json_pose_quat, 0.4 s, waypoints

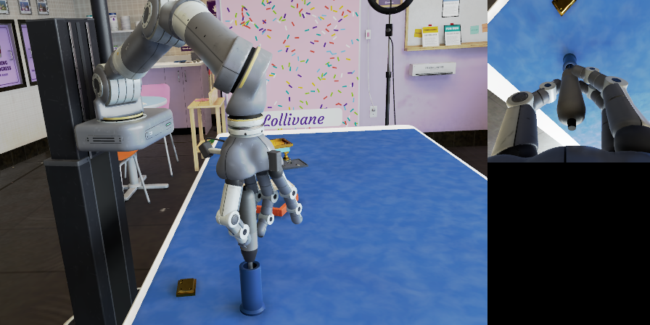R 588 -511 165, 0 1 -100, 41 91 0, 23, tips 0 -22 174, 30 13 177, 0 24 177, -30 98 175. Base. Camera 780 -1210 504, -26 92 -28, 96 26 -6
{"arm": {"position": [0.588, -0.511, 0.165], "rotation": [0.003, -0.210, -0.978, -0.002], "gripper": 0.023, "thumb": [0.000, -0.022, 0.174], "index": [0.030, 0.013, 0.177], "middle": [0.000, 0.024, 0.177], "ring": [-0.030, 0.098, 0.175]}, "base": [0.000, 0.000, 0.000]}

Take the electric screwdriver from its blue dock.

{"arm": {"position": [0.587, -0.509, 0.239], "rotation": [-0.001, -0.210, -0.978, 0.000], "gripper": 0.008, "thumb": [0.000, -0.004, 0.167], "index": [0.030, -0.003, 0.171], "middle": [0.000, 0.009, 0.172], "ring": [-0.030, 0.095, 0.176]}}
